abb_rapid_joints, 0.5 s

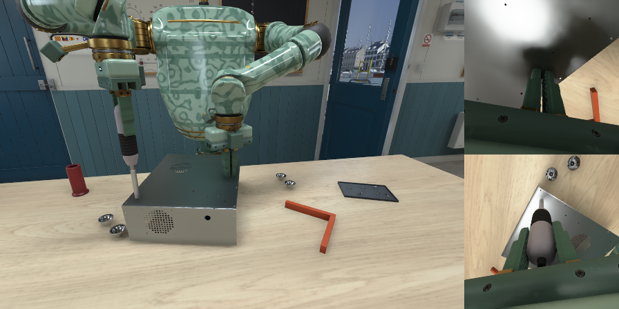R joints 100 31 -100 82 -117 102 -102, 537 -181 268, -1 -1 -100, -85 -52 2, 30. L joints 89 12 -111 84 108 -79 116, 461 32 120, 0 0 -100, -32 95 0, 5. Torso joints 370. Base. Camera 981 -32 364, -93 13 -35, 14 99 -1
T_ROB_R: MoveAbsJ [100.0,31.5,-99.8,82.5,-116.9,101.7,-102.2], vmax, fine, tool0;
T_ROB_R: g_MoveTo 30.5;
T_ROB_L: MoveAbsJ [88.5,11.8,-110.9,83.9,107.8,-79.2,115.7], vmax, fine, tool0;
T_ROB_L: g_MoveTo 4.6;
Set_torso [370.0];
Set_base [0.0,0.0,0.0];

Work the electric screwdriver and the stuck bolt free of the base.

T_ROB_R: MoveAbsJ [99.8,31.2,-99.7,81.4,-116.0,101.9,-103.3], vmax, fine, tool0;
T_ROB_R: g_MoveTo 0.0;
T_ROB_L: MoveAbsJ [87.9,11.6,-111.0,83.3,107.3,-78.8,115.3], vmax, fine, tool0;
T_ROB_L: g_MoveTo 3.2;
